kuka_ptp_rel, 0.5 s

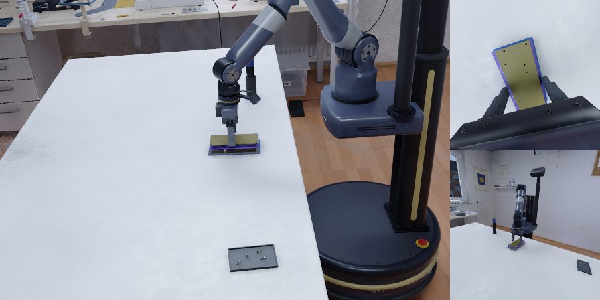R joints -28 46 82 0 53 -149, 492 228 46, 0 -1 -100, 4 100 -1, 72. Torso joints 430. Base. Camera 443 1758 900, 4 -86 -51, -100 -1 -8

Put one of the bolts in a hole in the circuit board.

PTP_REL {A1 0.02, A2 -4.25, A3 -1.24, A4 0.03, A5 5.48, A6 -0.07}
GRIP(71.9)
